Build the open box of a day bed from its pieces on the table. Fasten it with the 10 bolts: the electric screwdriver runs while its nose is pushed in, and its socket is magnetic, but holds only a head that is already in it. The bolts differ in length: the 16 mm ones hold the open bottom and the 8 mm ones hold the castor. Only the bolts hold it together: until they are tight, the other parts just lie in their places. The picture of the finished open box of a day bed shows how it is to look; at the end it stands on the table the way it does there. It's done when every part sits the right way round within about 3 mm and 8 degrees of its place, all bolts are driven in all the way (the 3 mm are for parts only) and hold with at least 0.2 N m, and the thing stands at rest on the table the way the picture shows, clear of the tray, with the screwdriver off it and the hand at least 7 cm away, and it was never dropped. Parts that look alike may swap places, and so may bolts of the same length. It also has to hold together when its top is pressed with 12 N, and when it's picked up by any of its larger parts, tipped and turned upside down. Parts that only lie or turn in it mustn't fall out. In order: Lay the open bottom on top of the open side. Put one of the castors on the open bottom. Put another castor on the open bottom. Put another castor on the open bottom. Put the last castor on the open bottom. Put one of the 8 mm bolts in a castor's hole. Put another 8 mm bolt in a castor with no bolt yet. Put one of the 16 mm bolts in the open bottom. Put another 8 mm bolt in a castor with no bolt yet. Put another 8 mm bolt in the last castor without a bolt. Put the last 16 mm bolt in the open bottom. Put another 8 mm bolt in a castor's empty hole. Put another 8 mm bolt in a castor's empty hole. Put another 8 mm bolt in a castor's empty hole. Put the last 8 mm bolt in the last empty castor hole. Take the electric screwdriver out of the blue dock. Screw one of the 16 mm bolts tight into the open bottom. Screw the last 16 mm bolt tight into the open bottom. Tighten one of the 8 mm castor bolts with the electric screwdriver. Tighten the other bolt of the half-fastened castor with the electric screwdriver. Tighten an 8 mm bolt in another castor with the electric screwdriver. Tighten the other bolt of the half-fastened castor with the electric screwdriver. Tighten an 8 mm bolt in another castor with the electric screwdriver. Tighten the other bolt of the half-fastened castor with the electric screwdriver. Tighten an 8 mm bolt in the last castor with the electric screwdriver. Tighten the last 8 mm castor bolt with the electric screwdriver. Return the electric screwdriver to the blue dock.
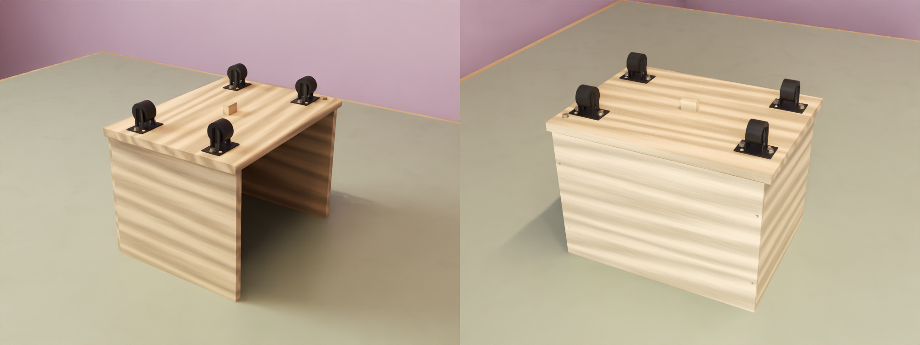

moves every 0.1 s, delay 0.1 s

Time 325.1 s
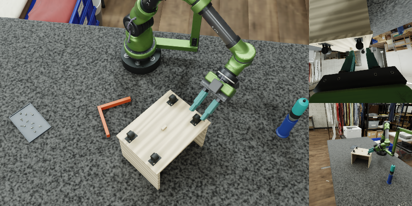C558 R529723380440557444571506430034e510654454

R466483480515496513500
R458488477518495516500
R453491476520494517492
R450494477522494517500
R449496478523494516500
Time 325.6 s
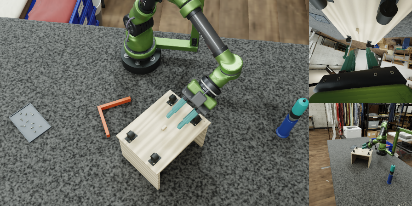C558 R508715368429555456570545444033e505654451

R448496481523494514500
R446496485524494513500
R444497489525494512500
R443499493525495512500
R443502496525495511500
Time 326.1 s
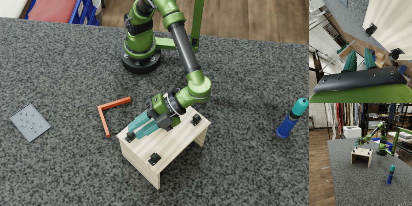C558 R479713360420553472559579480026e500655444

R443505498525495509500e484504488
R443508501525495507500
R444511505525495507500
R447515507525496506500
R449518509525496505500
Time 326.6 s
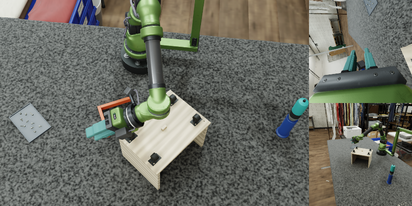C558 R448717360413549489545586524026e493658438

R451521512525496503500
R453523514524496502500
R455526516524497502500
R455528518524497501500
R456529521523497500500
